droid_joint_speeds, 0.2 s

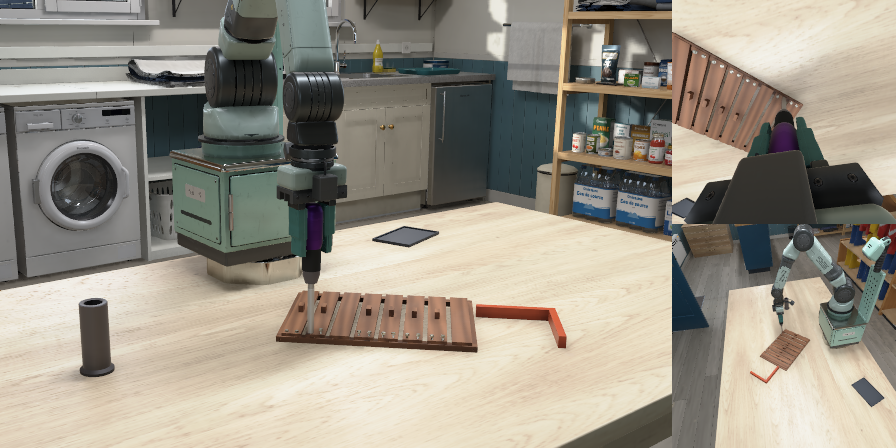R joints 16 33 0 125 0 22 -11, 371 -133 915, -1 0 -100, -7 -100 0, 35. Camera 1345 -839 1243, -77 59 -24, 61 79 1

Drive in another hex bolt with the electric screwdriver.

[-0.07, -0.03, -0.05, -0.03, -0.02, 0.09, 0.05, 1.00]
